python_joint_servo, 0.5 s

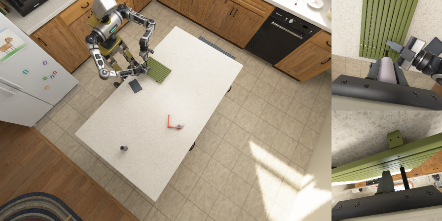R joints 70 38 -97 92 113 -23 131, 480 -2 55, 19 80 -57, -97 24 0, 0. L joints 81 12 -74 88 80 -104 70, 441 5 181, 0 0 -100, -6 -100 0, 34. Torso joints 368. Base. Camera 1065 -690 1364, -13 27 -95, 85 53 4
right.servo_j([1.215, 0.656, -1.700, 1.604, 1.973, -0.396, 2.287])
right.gripper.move(0.000)
left.servo_j([1.415, 0.216, -1.283, 1.540, 1.402, -1.818, 1.218])
left.gripper.move(0.034)
torso.move(0.368)
base.move(0.000, 0.000, 0.000)

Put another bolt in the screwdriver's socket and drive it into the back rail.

right.servo_j([1.213, 0.655, -1.697, 1.601, 1.976, -0.399, 2.283])
left.servo_j([1.405, 0.218, -1.289, 1.542, 1.393, -1.808, 1.217])
left.gripper.move(0.024)
